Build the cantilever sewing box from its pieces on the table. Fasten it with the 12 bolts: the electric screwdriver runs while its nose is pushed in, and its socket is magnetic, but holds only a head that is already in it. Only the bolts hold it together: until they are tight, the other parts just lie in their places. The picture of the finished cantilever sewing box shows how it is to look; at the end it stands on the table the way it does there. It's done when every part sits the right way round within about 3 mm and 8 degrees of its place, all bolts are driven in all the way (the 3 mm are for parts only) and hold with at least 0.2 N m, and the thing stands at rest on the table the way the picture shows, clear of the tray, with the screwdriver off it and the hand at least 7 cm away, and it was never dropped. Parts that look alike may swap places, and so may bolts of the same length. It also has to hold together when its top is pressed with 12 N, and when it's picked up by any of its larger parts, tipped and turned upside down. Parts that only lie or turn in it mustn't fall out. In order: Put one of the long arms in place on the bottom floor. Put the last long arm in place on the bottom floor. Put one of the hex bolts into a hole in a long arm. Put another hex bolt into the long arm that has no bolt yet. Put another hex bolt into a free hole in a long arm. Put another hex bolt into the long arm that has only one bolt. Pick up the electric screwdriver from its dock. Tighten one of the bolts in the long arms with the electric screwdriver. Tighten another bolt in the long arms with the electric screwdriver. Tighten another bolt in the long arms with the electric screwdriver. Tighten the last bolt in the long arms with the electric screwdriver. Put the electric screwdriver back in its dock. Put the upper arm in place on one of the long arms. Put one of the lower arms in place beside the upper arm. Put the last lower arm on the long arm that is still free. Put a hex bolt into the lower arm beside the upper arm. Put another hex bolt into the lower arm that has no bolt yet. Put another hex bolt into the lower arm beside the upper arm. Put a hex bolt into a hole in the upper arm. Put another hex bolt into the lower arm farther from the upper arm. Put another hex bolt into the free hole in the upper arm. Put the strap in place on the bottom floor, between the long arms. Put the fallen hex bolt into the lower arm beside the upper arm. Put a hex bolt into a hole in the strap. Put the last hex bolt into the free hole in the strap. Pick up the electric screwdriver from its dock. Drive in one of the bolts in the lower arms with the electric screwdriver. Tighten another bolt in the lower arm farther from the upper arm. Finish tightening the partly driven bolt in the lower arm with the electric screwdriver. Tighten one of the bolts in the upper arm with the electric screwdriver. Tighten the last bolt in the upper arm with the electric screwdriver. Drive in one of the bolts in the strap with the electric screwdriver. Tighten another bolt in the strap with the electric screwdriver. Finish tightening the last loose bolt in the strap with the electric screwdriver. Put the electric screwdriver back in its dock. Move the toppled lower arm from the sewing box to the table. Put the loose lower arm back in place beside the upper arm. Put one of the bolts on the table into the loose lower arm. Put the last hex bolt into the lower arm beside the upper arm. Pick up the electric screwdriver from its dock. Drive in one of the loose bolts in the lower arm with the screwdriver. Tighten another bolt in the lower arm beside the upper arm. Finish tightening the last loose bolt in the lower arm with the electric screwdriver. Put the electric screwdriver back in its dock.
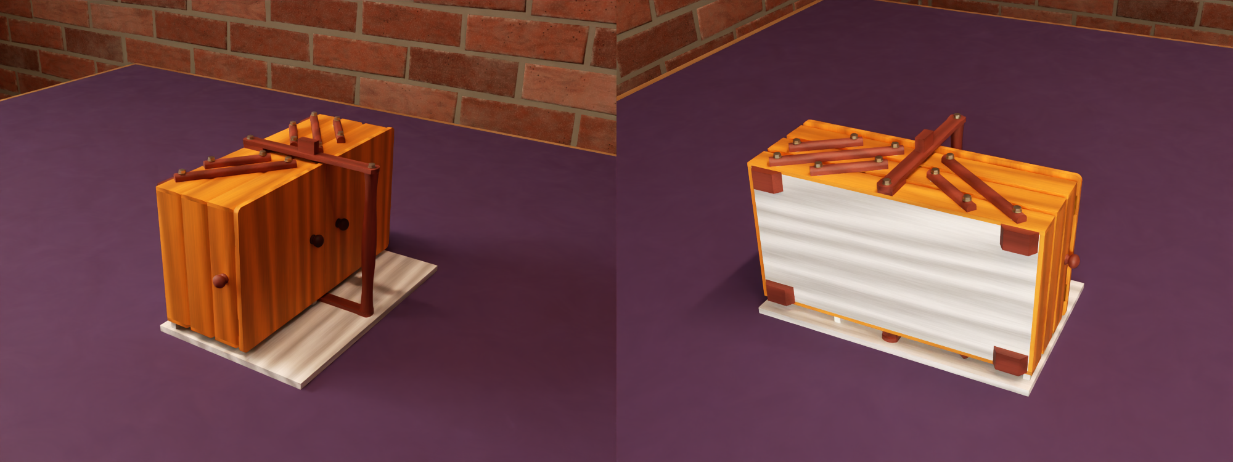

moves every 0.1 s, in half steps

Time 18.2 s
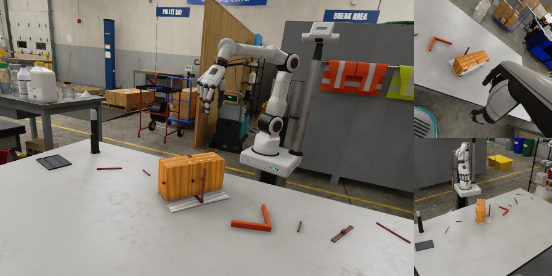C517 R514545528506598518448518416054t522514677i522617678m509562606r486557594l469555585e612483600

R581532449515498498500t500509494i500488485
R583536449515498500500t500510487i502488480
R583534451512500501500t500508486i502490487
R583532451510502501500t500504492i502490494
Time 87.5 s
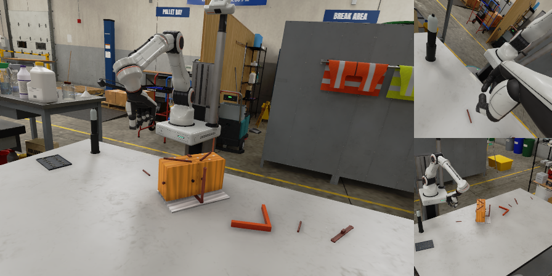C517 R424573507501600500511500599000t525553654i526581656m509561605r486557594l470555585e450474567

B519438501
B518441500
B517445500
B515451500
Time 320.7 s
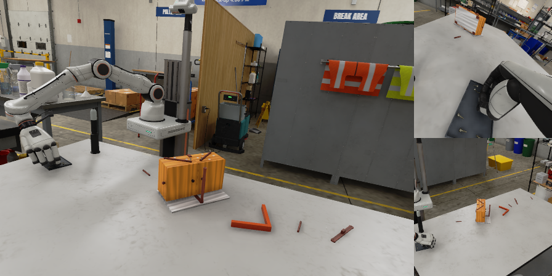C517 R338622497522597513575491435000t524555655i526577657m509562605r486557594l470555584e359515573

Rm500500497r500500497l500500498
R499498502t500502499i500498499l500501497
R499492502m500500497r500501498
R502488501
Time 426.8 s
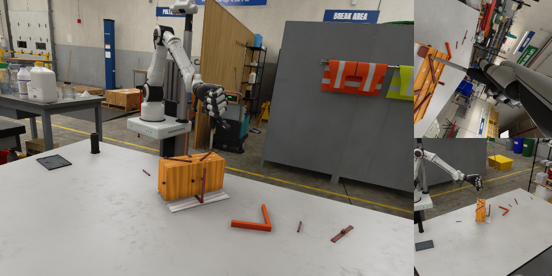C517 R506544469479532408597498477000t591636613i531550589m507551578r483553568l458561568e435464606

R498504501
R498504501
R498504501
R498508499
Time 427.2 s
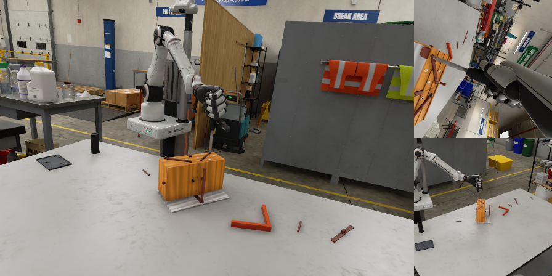C517 R506546469479532408597498477000t591636613i531550589m507551578r483553568l458561568e435464605

R497512497
R496512499
hold
R498508501
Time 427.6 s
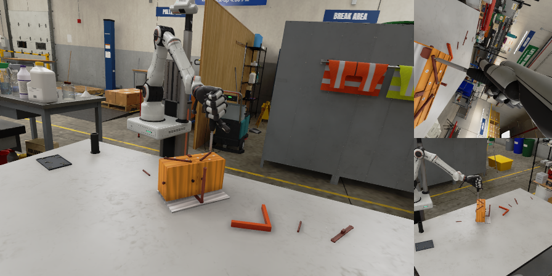C517 R506547469479533408597497477000t591636613i531550589m507551578r483553568l458561568e436465604

hold
hold
hold
hold
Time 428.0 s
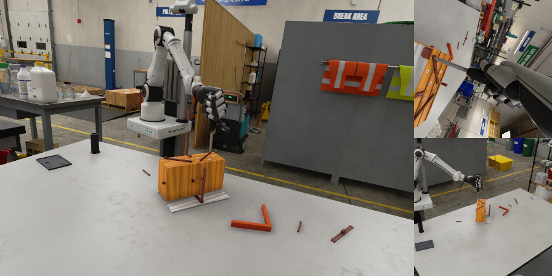C517 R506547469479534408597498477000t591636613i531550589m507551578r483553568l458561568e436465604

hold
R498506501
R498508501
R498510499
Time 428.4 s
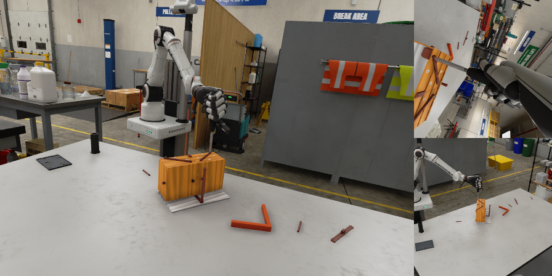C517 R506547468480534408597498477000t591636613i531550589m507551578r483553568l458561568e436465604

R498512499
hold
R498510501
hold
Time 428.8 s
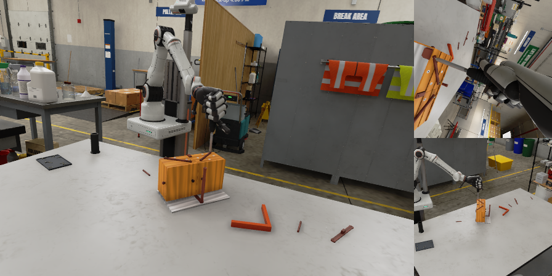C517 R506548468480534408597498478000t591636613i531550589m507551578r483553568l458561568e436465604

hold
R498510501
hold
R497510503
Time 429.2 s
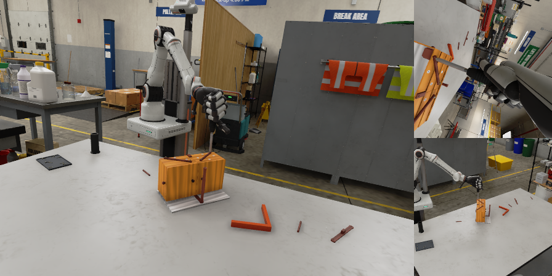C517 R506548468480534408597498478000t591636613i531550589m507551578r483553568l458561568e436465603

hold
hold
hold
hold
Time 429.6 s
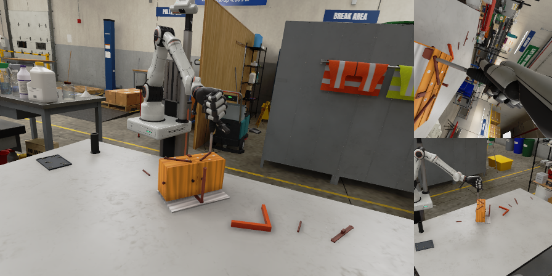C517 R506548468480534408597498477000t591636613i531550589m507551578r483553568l458561568e436465604

hold
R498510501
hold
hold
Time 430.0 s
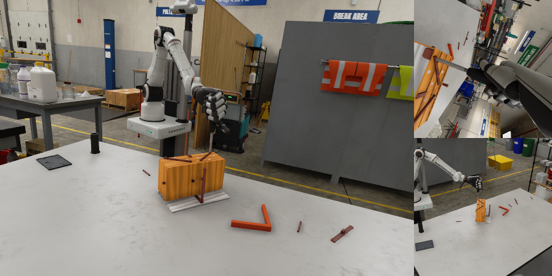C517 R506548468480534408597498477000t591636613i531550589m507551578r483553568l458561568e436465603

hold
R497510503
hold
hold
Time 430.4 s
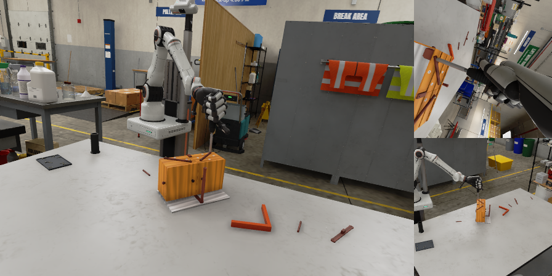C517 R506548468480534408597498477000t591636613i531550589m507551578r483553568l458561568e436465603

hold
hold
hold
hold
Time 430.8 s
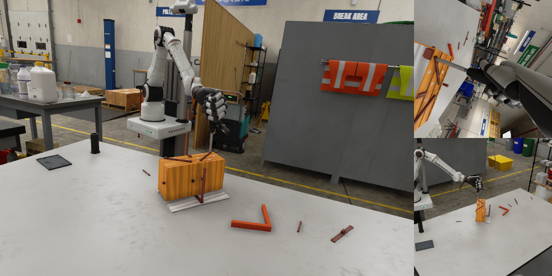C517 R506549468480534408597498477000t591636613i531550589m507551578r483553568l458561568e436465603

hold
hold
hold
R498510501
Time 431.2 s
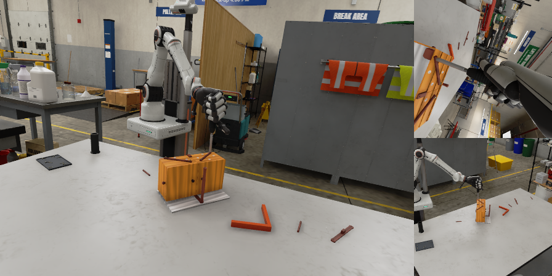C517 R506549468480534408597498477000t591636613i531550589m507551578r483553568l458561568e436465603

hold
R498510501
hold
hold
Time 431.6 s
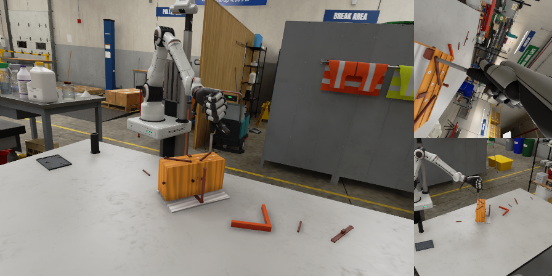C517 R506549468480534408597498478000t591636613i531550589m507551578r483552568l458561568e436465603

R497510503
hold
hold
hold
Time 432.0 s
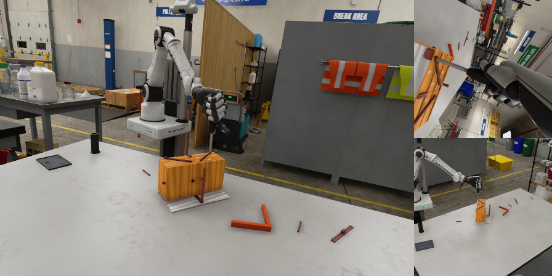C517 R506549468480534408597497477000t591636613i531550589m507551578r483552568l458561568e436465603

R498512501
hold
hold
hold
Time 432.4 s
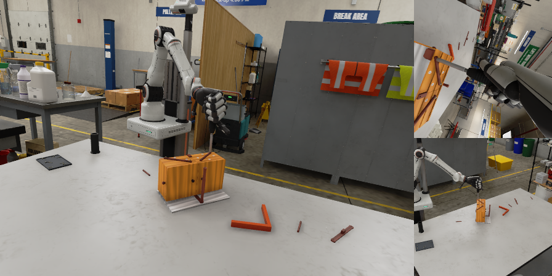C517 R506549468480534408597498477000t591636613i531550589m507551578r483552568l458561568e436465603

hold
hold
hold
hold
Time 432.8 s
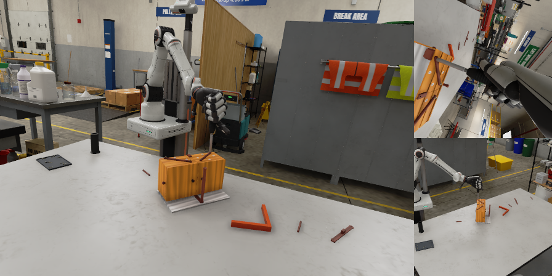C517 R506549468480534408597497477000t591636613i531550589m507551578r483552568l458561568e436465603

hold
hold
R497508503
R498500506
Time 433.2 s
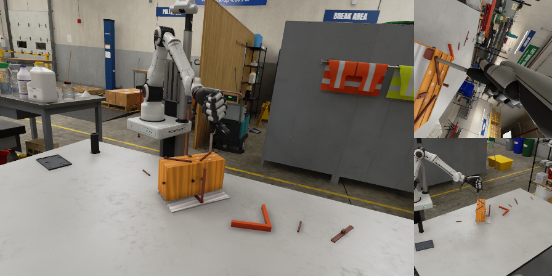C517 R506549468480534408597498477000t591636613i531550589m507551578r483552568l458561568e436465603

R500492508
hold
hold
hold
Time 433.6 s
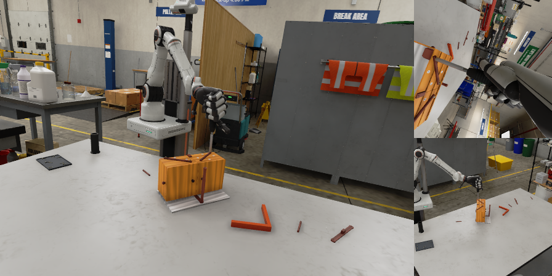C517 R506548469479533408597498477000t591636613i531550589m507551578r483552568l458561568e436465604

R498500501
hold
R498494501
R499480502
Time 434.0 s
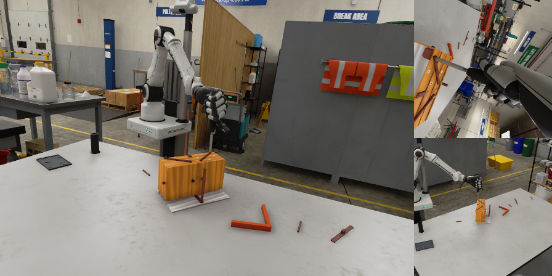C517 R506548469479533408597498477000t591636613i531550589m507551578r483552568l458561568e436465604

R499468502
R499472504
hold
hold
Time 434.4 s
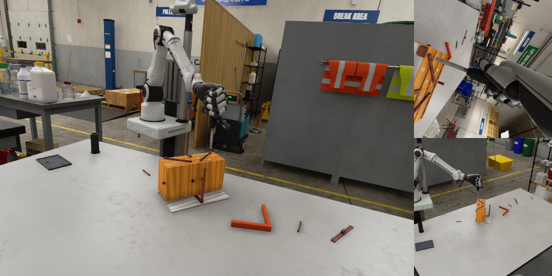C517 R506544469479532408597498477000t591636613i531550589m507551578r483552568l458561568e435464606

hold
R498496501
hold
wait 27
R490490508
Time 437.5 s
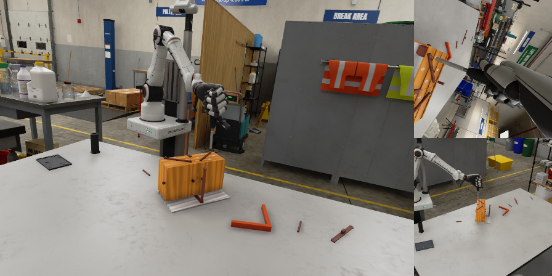C517 R506543469479532408597498477000t591636613i531550589m507551578r483552568l458561568e435464606

R480484515503498497500
R463486522502496494500
R446496523502496494500
R431500526499496496500
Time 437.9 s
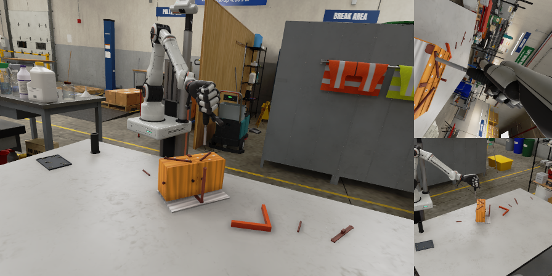C517 R497542474483533407598495480000t591636613i531550589m507551578r483552568l458561568e430461611

R418502528499494496500
R406506529497494497500
R399510530496492499500
R399514532498490499500
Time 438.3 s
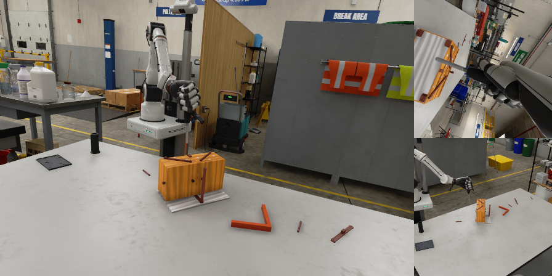C517 R477543480490530405599492488000t591636613i531550589m507551578r483552568l458561568e421459619

R400514534498488499500
R399516538500488500500
R401518540501486502500
R400518542501486502500
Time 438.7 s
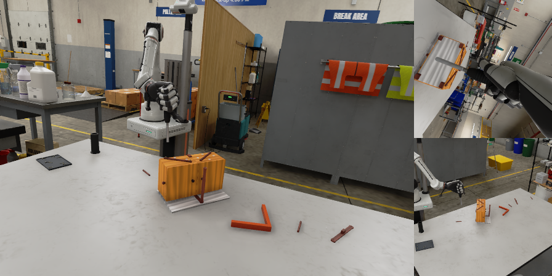C517 R456547489502528404600493500000t591636613i531550589m507551578r483552568l458561568e417458626

R399516540501486502500
R399514538503486503500
R397514538505486503500
R397510538505488503500
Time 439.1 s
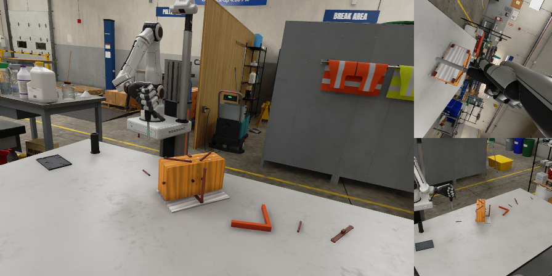C517 R438550498512529405599494511000t591636613i531550589m507551578r483552568l458561568e415458626

R400506536505490503500
R400502536505492503500
R400500536506492502500
R402496535503494503500
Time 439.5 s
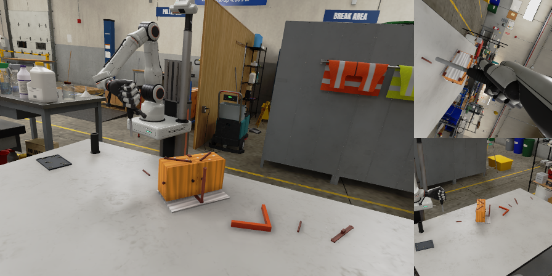C517 R416551506521531407598495520000t591636613i531550589m507551578r483552568l458561568e410459622

R402498535503494503500
R404500535503496503500
R402502535503496503500
R404500537503496503500
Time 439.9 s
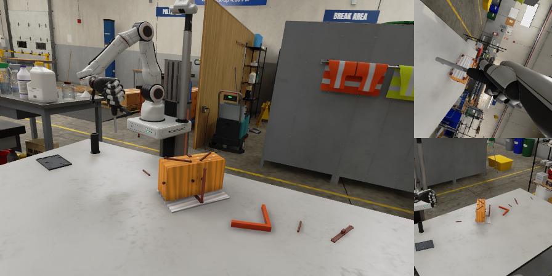C517 R393551516526532409597496526000t591636613i531550589m507551578r483552568l458561568e402460618

R404500537503498503500
R408502536501498504500
R417504534501498504500
R428504529
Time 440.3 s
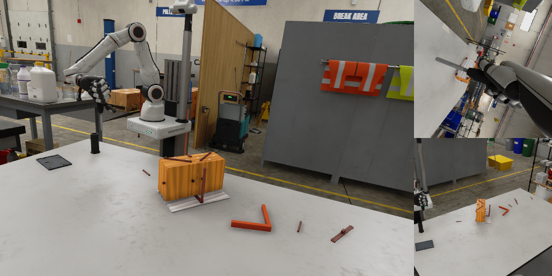C517 R374552524528533410596498529000t591636613i531550589m507551578r483552568l458561568e393463616

R440508524501500502500
R454512519
R465512514501500502500
R480508507
